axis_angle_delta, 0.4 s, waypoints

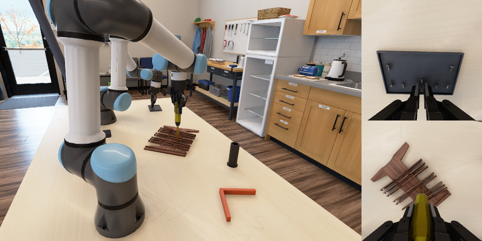R 407 -20 194, 1 -1 -100, 14 -99 2, 29. L 429 579 34, -17 2 -98, -11 -99 0, 8. Camera 39 -926 521, 36 85 -37, 92 -38 3

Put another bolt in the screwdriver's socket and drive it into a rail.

right position: 0.0 0.0 -0.3; rotation: 0.83 -0.56 0.01 0.5; gripper: 1.9
left position: 0.0 0.0 -0.4; rotation: 0.63 -0.46 -0.62 0.1; gripper: 1.0
